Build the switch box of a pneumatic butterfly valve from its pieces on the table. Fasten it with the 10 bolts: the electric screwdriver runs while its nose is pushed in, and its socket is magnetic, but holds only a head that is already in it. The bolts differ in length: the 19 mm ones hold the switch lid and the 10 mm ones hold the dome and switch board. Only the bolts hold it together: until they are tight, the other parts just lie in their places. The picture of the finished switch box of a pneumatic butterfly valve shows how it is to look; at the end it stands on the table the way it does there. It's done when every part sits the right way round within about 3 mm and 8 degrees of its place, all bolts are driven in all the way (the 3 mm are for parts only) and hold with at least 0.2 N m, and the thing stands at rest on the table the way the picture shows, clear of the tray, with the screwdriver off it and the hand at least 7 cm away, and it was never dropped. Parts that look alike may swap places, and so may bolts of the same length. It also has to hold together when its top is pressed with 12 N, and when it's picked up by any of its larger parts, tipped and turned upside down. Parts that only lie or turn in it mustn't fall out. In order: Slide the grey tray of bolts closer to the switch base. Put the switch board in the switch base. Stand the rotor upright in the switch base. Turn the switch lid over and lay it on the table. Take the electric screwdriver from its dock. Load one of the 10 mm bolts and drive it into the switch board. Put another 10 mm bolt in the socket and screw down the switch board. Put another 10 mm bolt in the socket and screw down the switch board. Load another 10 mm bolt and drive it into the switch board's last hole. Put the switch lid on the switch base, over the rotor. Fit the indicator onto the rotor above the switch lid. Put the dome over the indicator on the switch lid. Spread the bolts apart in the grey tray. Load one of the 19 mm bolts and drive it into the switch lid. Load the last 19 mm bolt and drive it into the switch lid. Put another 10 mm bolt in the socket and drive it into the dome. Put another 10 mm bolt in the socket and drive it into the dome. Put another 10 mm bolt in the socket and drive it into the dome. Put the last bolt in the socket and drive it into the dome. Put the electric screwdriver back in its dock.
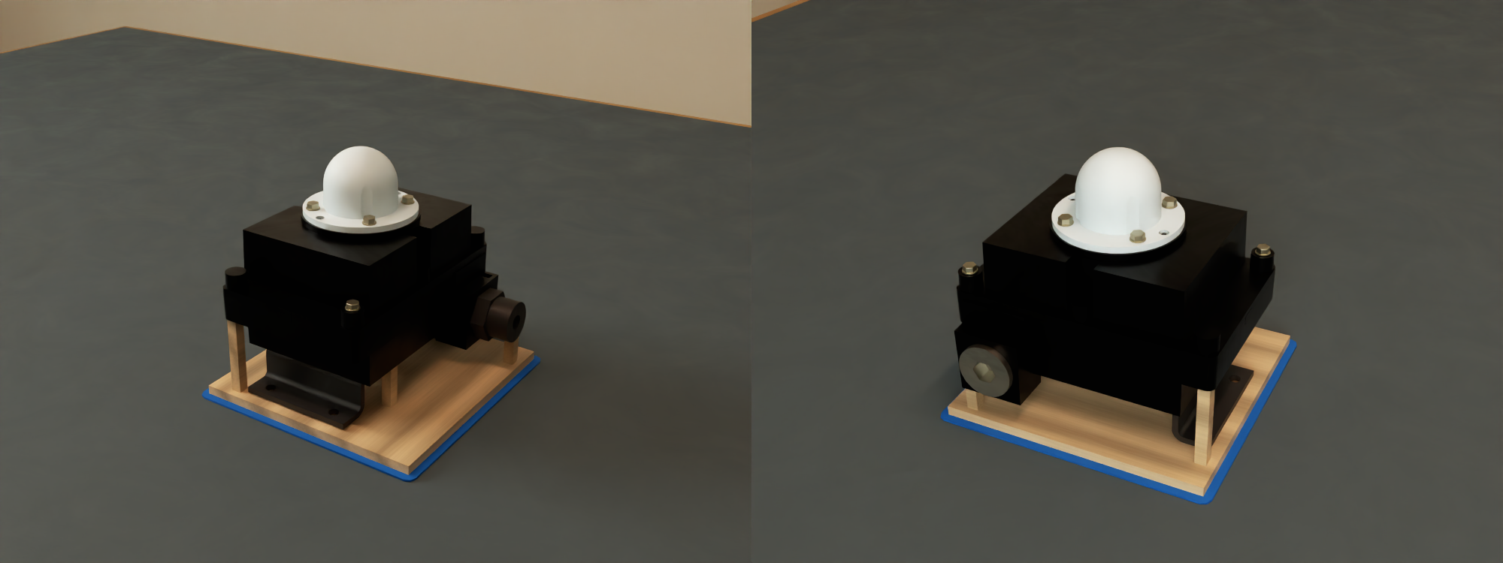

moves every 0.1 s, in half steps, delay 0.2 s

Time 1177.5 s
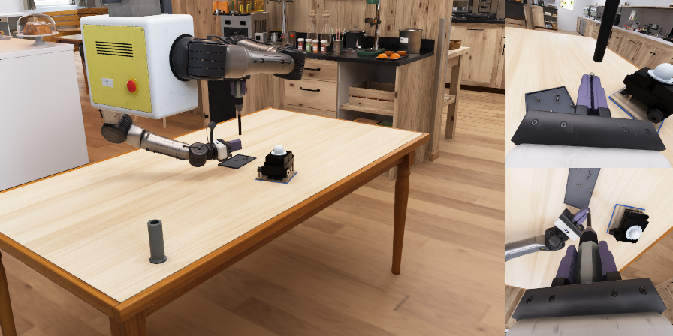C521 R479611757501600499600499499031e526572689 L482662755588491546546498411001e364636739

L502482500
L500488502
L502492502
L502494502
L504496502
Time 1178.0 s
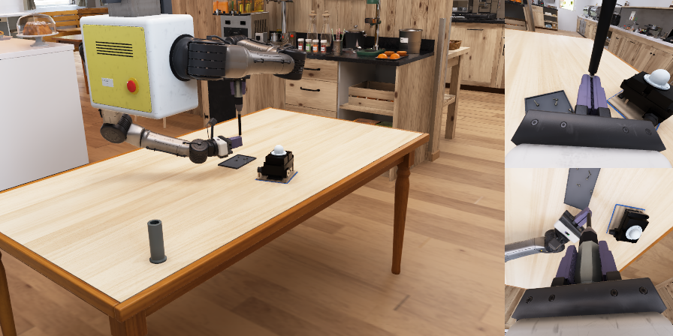C521 R479611757501600499600499499031e526572689 L483659755588491546546498411001e363636739

L504498502
L504498502498500504500
L500498500494498514500
R498500500 L496498498489498522500
L494500498487500522500
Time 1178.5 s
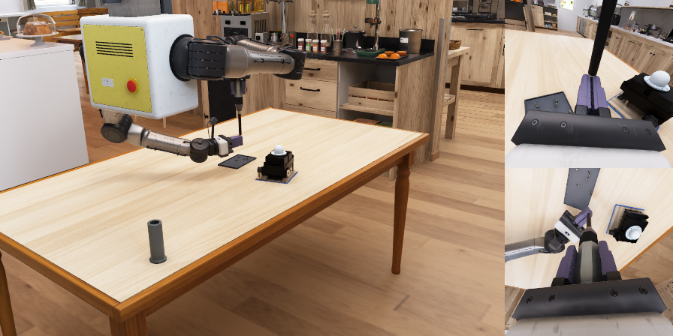C521 R479611757502600499600498499031e526572689 L484658755588492546546498411001e363636740

L494500498489502518500
hold
hold
L500500498500500500500
hold
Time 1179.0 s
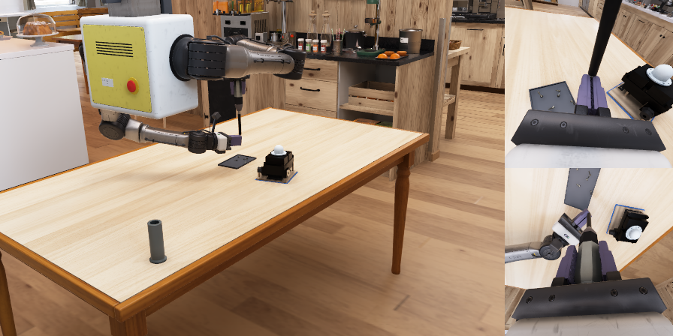C521 R479611757502600499600498499031e526572689 L482658755588510546547498412001e361633743

L500498500
hold
hold
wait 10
R500500500500476500500
R500500500500442500500
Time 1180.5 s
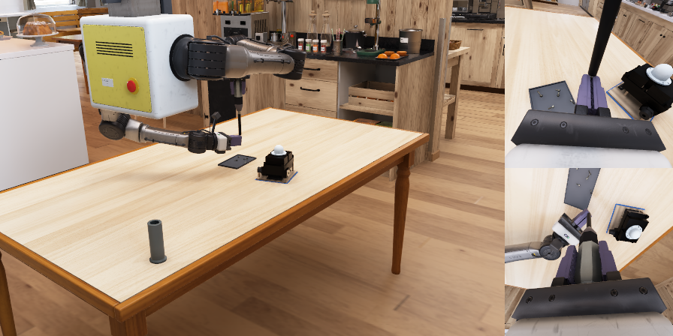C521 R479611757502600499600498499031e525572689 L482658755588510546547497412001e361633743

R500500502500420500500
R500500502500420500500
R500498502500474500500
R500498500502548500500e500498498
R500498500502596500500
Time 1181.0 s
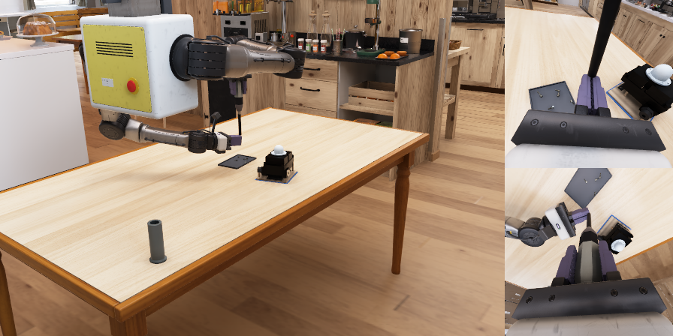C521 R479611756502600499589499545031e526571689 L482658755588510546547498412001e361633743

R502498502500610500500
R502500502500612500500
R500498502500610500500
R500498502502580500500
R500498502502538500500 L500498500
